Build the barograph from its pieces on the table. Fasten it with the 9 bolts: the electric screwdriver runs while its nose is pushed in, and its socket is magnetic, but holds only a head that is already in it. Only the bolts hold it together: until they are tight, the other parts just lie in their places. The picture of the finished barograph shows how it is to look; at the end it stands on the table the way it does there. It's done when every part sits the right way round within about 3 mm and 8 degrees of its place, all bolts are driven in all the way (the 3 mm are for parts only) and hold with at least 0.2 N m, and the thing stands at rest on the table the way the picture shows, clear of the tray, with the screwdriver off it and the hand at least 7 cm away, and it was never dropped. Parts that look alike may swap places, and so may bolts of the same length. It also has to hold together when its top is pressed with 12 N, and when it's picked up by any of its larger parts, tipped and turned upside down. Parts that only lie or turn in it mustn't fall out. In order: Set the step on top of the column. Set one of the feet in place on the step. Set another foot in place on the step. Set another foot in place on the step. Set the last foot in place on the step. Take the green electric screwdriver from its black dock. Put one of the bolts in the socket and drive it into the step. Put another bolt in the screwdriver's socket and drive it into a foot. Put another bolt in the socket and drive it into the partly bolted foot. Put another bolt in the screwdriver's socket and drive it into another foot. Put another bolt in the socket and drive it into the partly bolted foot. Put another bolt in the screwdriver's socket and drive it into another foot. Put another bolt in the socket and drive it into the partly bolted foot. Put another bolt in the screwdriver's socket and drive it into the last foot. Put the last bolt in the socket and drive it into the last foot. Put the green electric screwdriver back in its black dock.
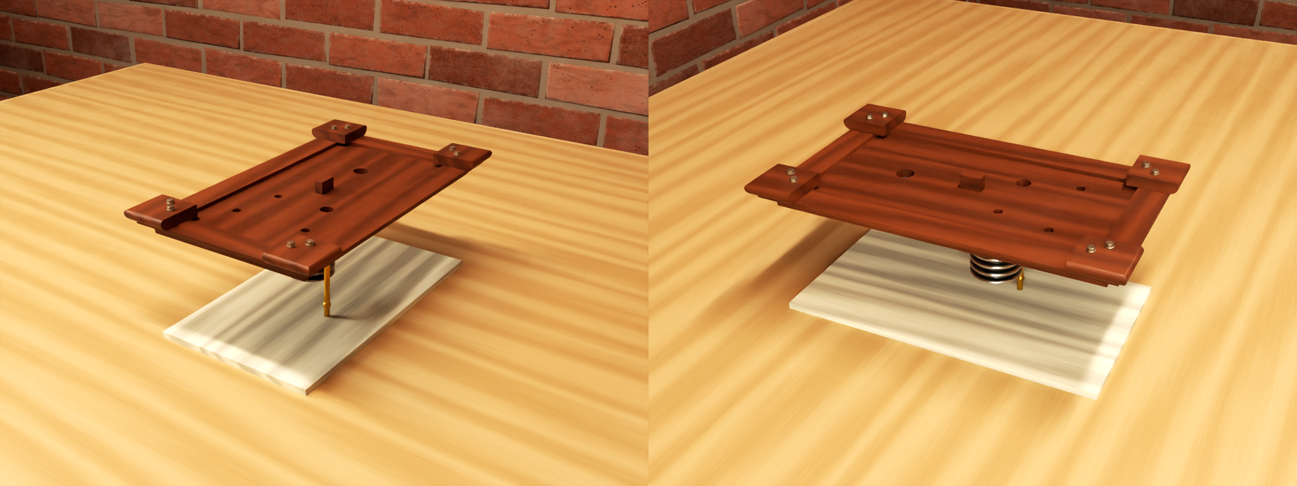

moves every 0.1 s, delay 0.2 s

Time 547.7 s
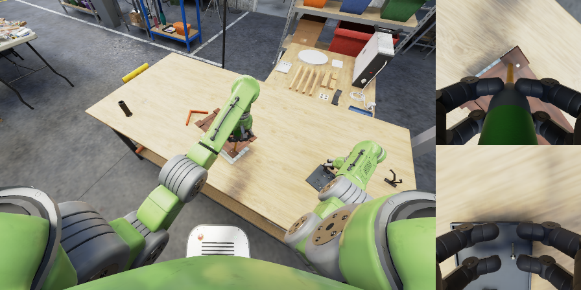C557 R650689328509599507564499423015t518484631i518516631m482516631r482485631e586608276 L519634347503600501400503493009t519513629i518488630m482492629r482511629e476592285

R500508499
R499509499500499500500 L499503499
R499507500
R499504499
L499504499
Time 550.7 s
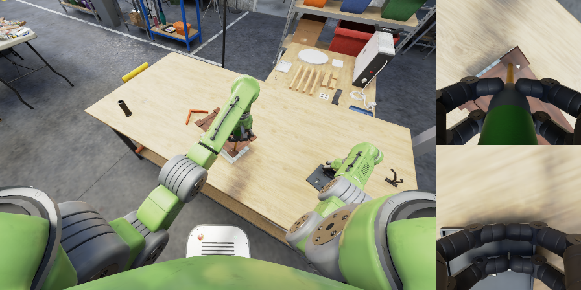C557 R650692328509599507565499424000t518493629i518505630m482507630r482493630e587609276 L519633347503600501400503493009t519513630i518488630m482492629r482511629e476592285

hold
L499504499
hold
L499503499
hold
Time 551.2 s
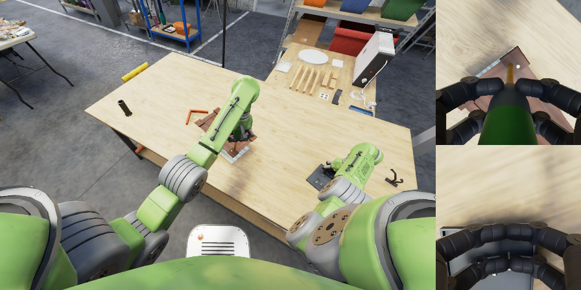C557 R650692328509599507565499424000t518493629i518505630m482507630r482493630e587609276 L519634347503600501400503493009t519513630i518488630m482492629r482511629e476592285

hold
hold
hold
L499503499
hold
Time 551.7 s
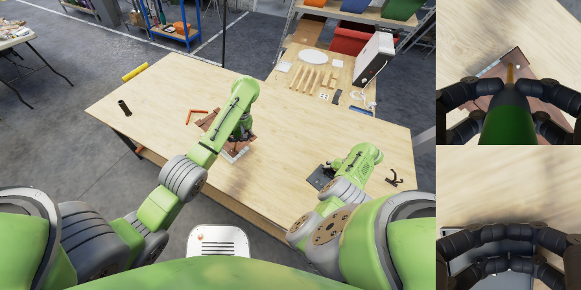C557 R650692328509599507565499424000t518493629i518505630m482507630r482493630e587609276 L519634347503600501400503492009t519513630i518488630m482492629r482511629e476592285

L499504499
hold
hold
L499503499
hold
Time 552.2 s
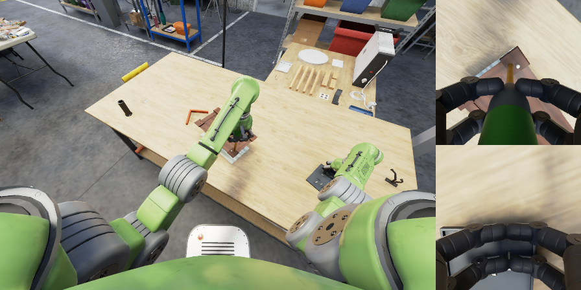C557 R650692328509599507565499424000t518493629i518505630m482507630r482493630e587609277 L519634347503600501400503493009t519513630i518488630m482492629r482511629e476592285

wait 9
L499501499
R499497499 L499490499500497500500
R499494499 L499479500500495500500
R499489499 L499474499
R499487499 L499477497
